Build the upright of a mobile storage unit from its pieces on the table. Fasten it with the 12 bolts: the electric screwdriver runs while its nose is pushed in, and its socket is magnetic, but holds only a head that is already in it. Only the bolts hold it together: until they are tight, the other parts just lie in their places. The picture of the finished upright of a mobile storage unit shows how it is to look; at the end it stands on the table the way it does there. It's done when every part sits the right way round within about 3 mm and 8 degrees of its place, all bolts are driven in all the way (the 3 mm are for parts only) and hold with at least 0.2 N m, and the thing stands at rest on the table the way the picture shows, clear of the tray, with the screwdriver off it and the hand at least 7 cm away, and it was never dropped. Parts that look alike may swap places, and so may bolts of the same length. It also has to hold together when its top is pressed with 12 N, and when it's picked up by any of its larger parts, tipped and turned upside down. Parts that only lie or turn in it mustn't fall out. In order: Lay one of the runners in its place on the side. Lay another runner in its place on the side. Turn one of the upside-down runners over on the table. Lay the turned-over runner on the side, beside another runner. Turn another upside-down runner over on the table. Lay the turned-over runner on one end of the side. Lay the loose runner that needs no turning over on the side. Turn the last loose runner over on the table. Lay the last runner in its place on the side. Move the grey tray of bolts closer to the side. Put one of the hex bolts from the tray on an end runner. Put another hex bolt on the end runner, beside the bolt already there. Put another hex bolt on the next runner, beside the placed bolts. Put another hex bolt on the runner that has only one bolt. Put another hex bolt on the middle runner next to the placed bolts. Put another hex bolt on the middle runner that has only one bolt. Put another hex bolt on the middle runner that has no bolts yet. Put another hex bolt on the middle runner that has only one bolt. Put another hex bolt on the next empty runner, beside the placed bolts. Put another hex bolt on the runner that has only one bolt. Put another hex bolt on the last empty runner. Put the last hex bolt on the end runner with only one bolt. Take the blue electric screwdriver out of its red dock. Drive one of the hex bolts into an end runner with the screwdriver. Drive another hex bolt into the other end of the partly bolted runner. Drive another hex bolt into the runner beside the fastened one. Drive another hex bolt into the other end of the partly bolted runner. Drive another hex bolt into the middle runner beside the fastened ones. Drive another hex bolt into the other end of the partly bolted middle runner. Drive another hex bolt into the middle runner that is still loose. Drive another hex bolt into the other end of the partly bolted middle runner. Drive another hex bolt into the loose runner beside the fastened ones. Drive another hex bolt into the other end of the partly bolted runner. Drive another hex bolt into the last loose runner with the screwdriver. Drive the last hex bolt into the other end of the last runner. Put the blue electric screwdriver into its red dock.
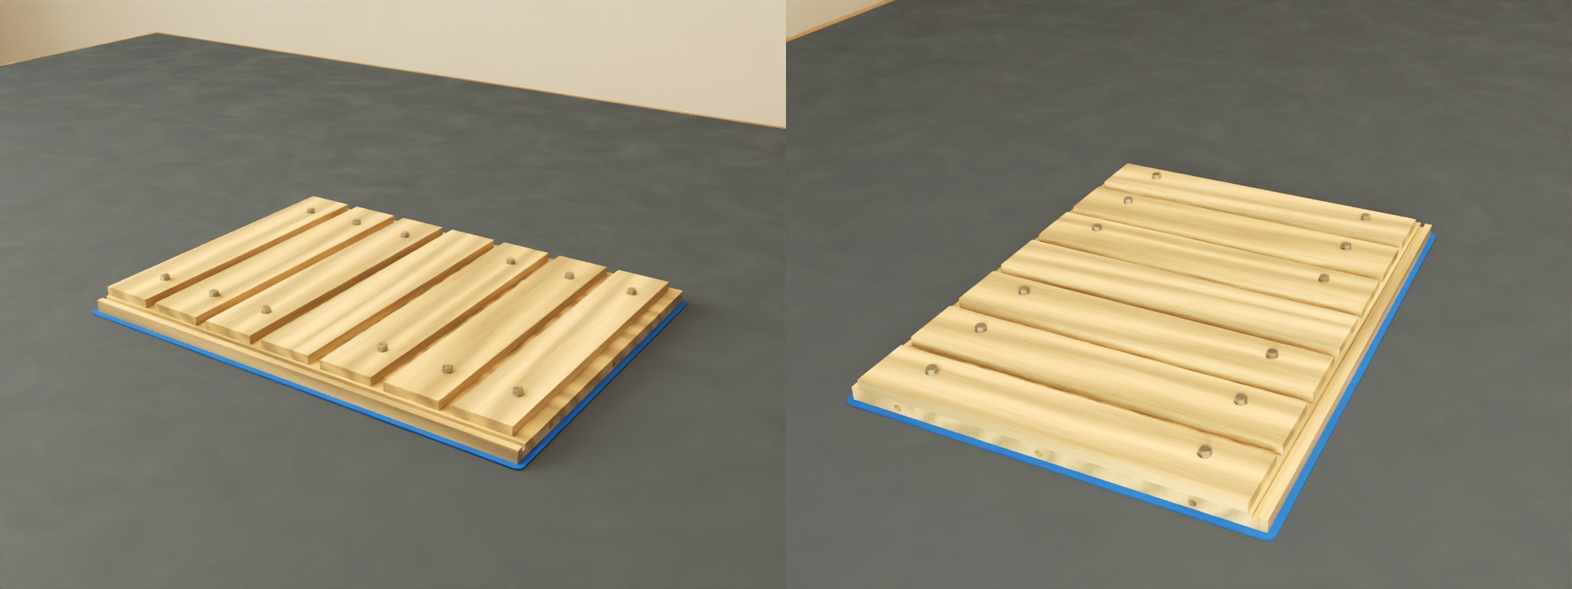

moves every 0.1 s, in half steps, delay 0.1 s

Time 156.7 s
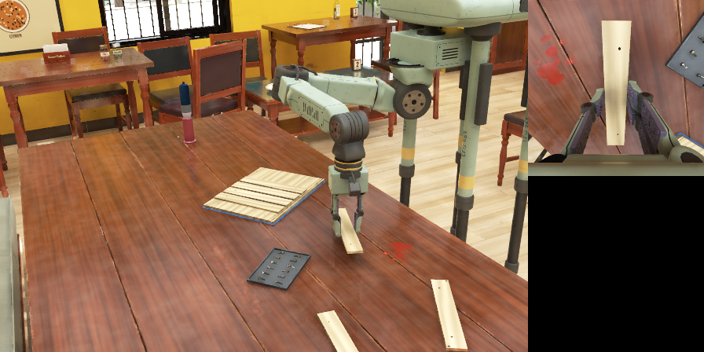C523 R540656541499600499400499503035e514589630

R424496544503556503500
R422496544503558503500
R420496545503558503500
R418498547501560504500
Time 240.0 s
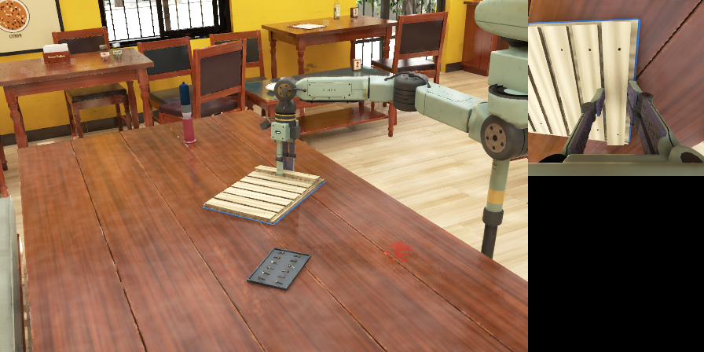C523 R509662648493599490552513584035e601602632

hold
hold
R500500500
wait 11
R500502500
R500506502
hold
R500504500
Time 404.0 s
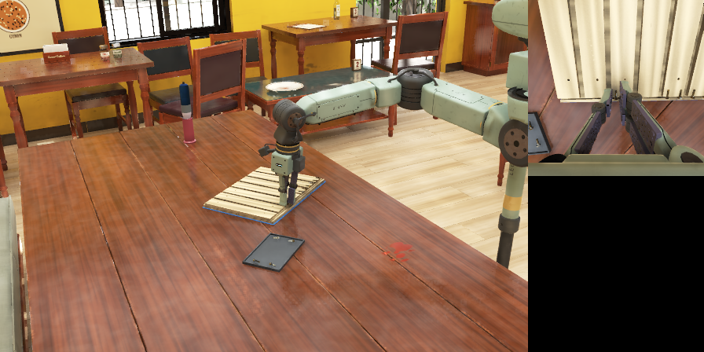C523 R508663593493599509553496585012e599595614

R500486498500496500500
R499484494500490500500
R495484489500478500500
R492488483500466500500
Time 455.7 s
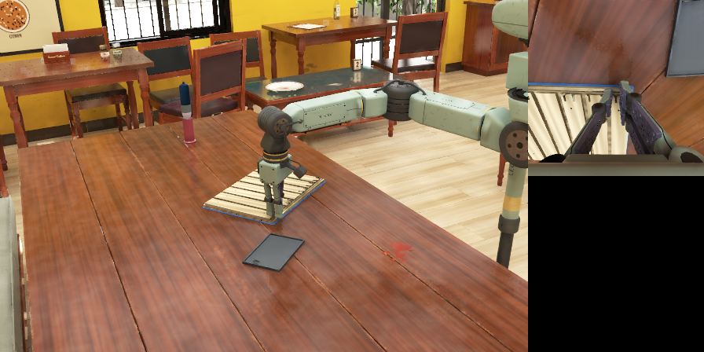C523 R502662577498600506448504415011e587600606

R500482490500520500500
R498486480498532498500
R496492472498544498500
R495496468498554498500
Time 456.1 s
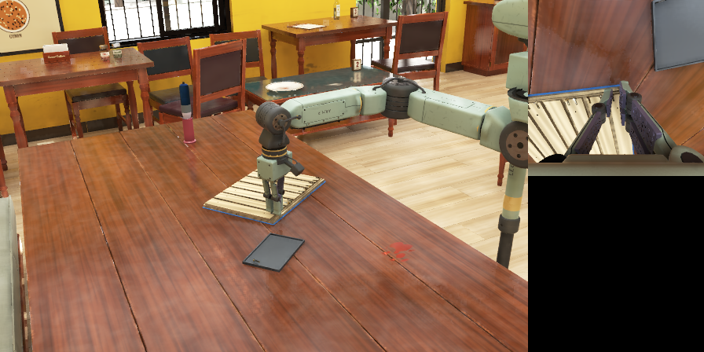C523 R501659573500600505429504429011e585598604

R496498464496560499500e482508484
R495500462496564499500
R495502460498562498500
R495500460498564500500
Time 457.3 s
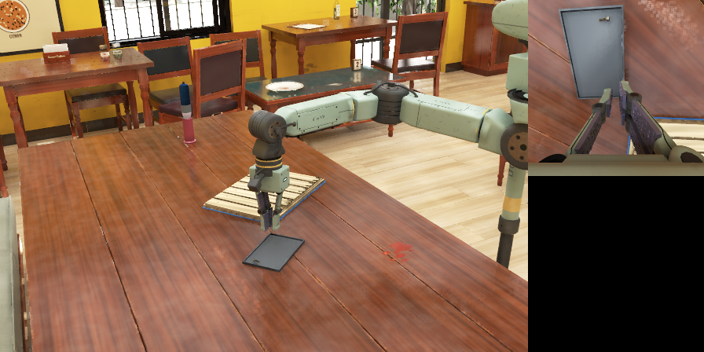C523 R498658549499600496416501554011e578599596

R494500464498564502500
R494500464498562502500e490500490
R494500463499564504500
R495502462499564504500
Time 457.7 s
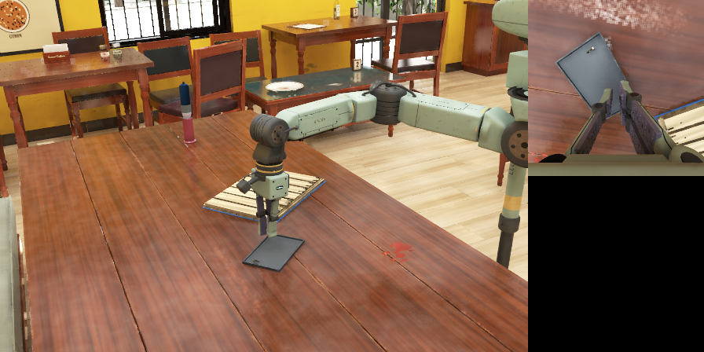C523 R497658541495600496451501587011e576598594

R496502464499562504500
R494498464499562504500
R494498464501562504500
R494500463501564504500
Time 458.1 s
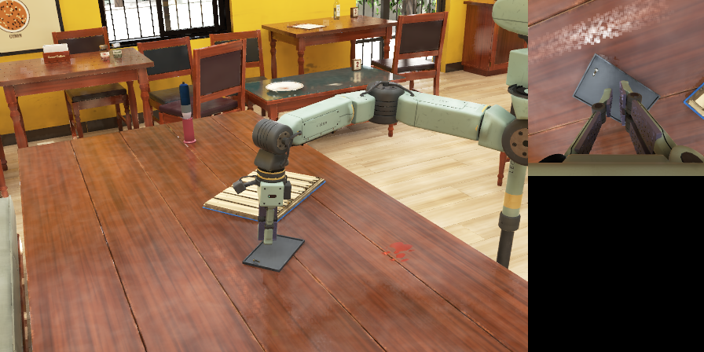C523 R495659532490600500503501600011e572596589

R494502464500564502500
R496502464502562502500
R496504464503560503500
R497506468503554503500
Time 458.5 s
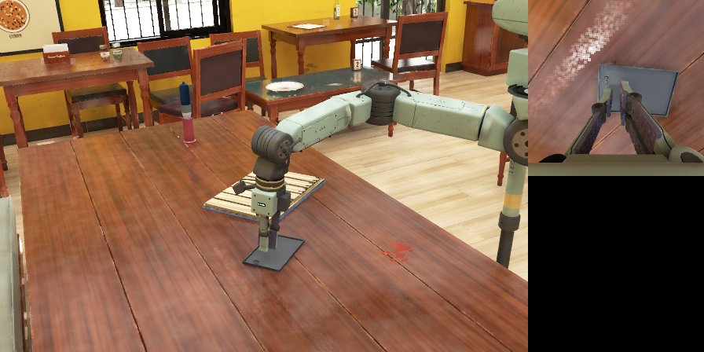C523 R494659524489599506547500588011e568595581

R497508476500544502500
R496510484500530502500
R498512490500518500500
R499510496500508500500
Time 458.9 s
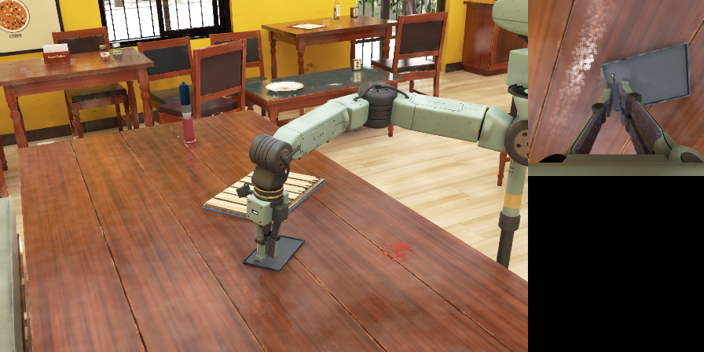C523 R494661520490599509568500573011e565595577

hold
hold
hold
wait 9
R497500503
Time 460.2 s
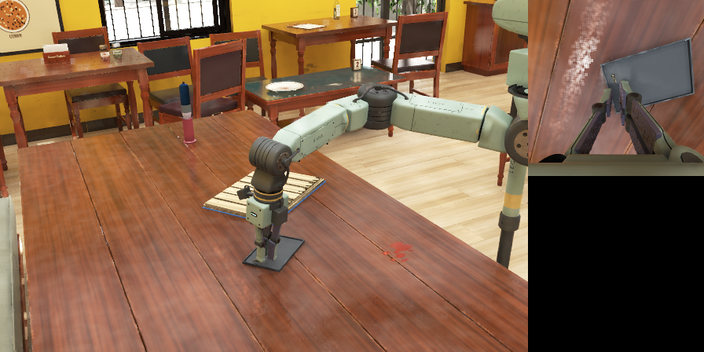C523 R494662520490599509568500573011e565595577

R491500506
R484502512
R477502517
R475502518
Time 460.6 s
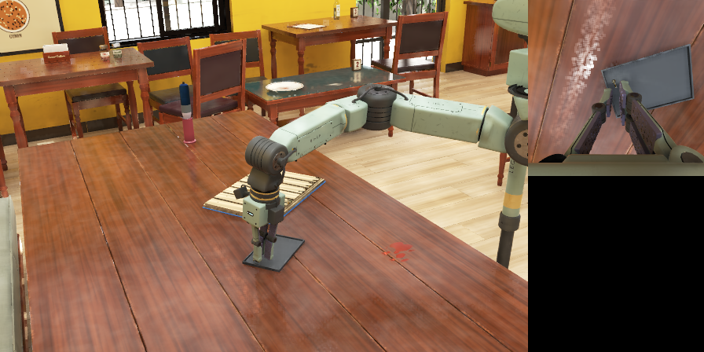C523 R490662523490599509568500573011e565596576

R479504515
R484506512
R491506506
R498506500
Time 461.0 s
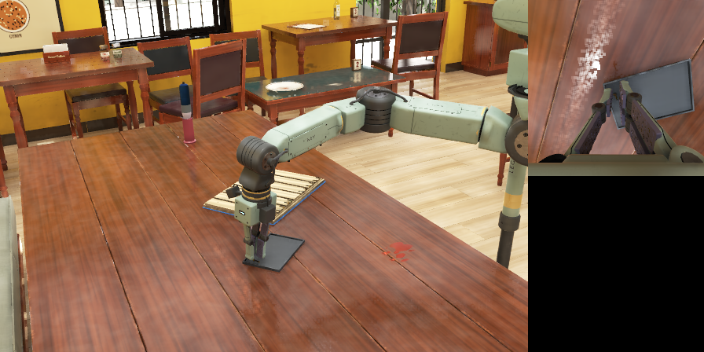C523 R487663525490599509568500573011e564597575

R500506500
R500506502
R501504504
R503502505
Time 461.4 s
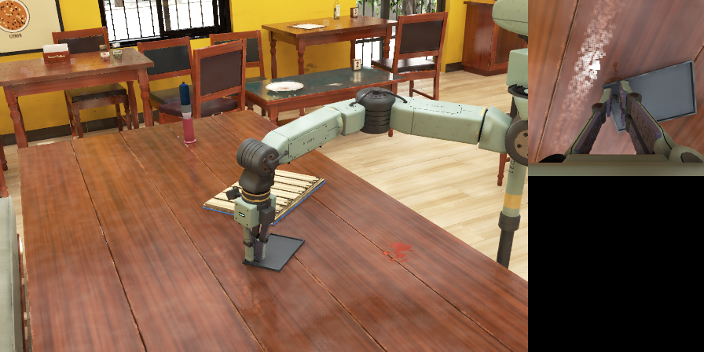C523 R487664526490599509568500573011e565597575

R503502505
R501504504
R500506500
hold
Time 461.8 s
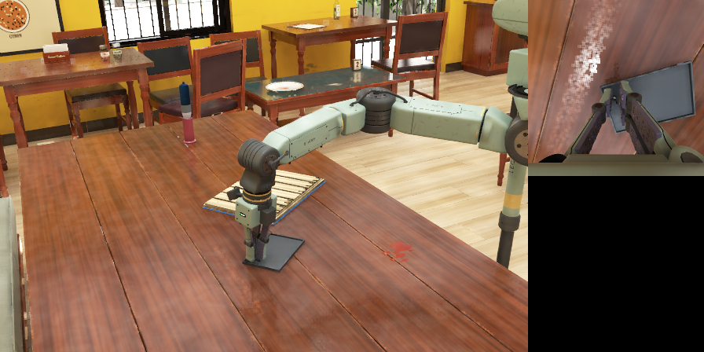C523 R487665526490599509568500573011e565598576

hold
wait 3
R500502500500500500489
hold
hold
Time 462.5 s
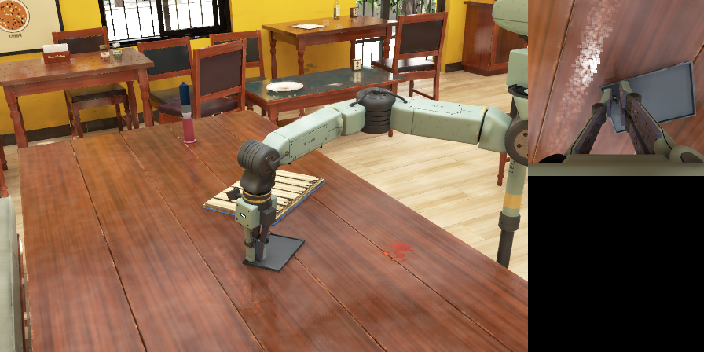C523 R487665526490599509568500573007e565598576

hold
hold
hold
hold
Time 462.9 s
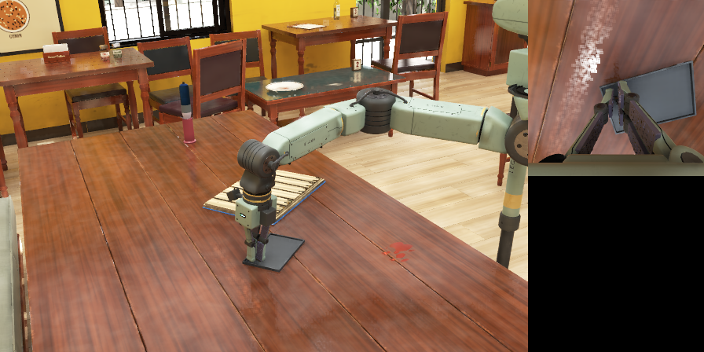C523 R487665526490599509568500573006e565598576

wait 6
R500498500
R500490500
R500478502500496500500
R501468504500490500500
R503470512500478500500
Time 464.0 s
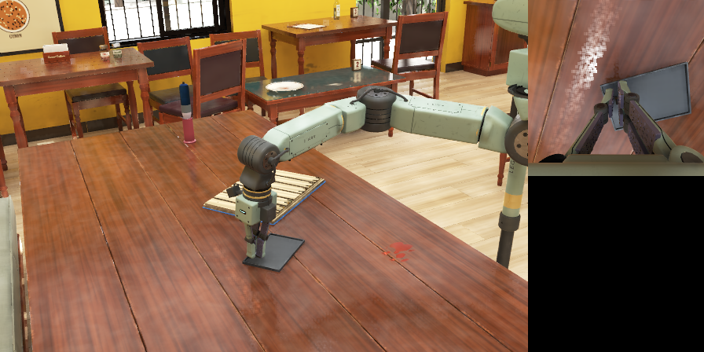C523 R487661527490599509566500575006e565596577

R504480518498462498500
R505490523498450498500
R506496527498442498500
R509500531499436496500
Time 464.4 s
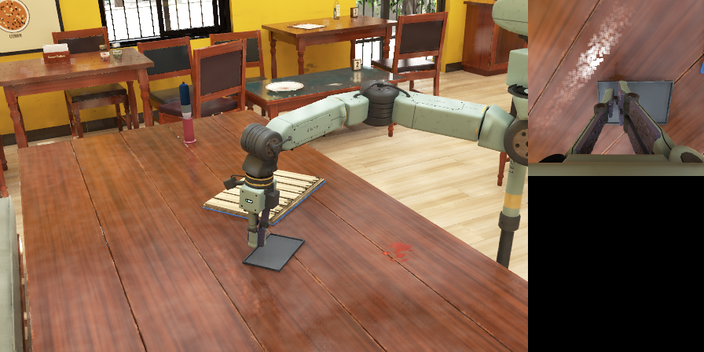C523 R489658532488599504535501594006e569595583

R509502531499436496500
R507500531499436496500
R507498531499438496500
R507498529499438496500
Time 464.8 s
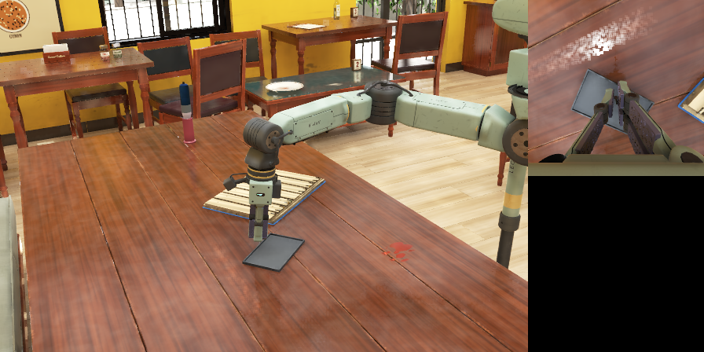C523 R490658538491600498488501599006e572596589

R509500531499436496500
R509500529500436498500
R509500529502438498500
R509498529502438498500
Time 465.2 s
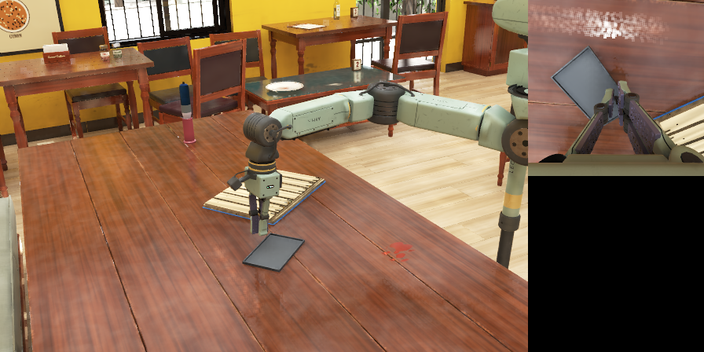C523 R492658545495600495444501583006e574598592

R509498531501436496500
R509500531502436498500
R509500531503436497500
R509500531503436497500
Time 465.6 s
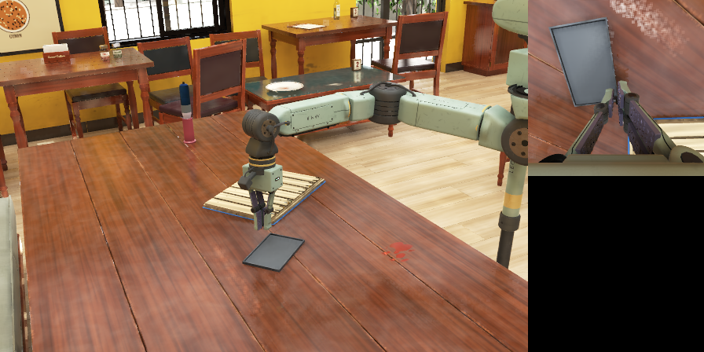C523 R494658552499600495412502547006e576598594

R509498531503436497500
R509500529504438499500
R507500529504436499500
R507500529502438500500
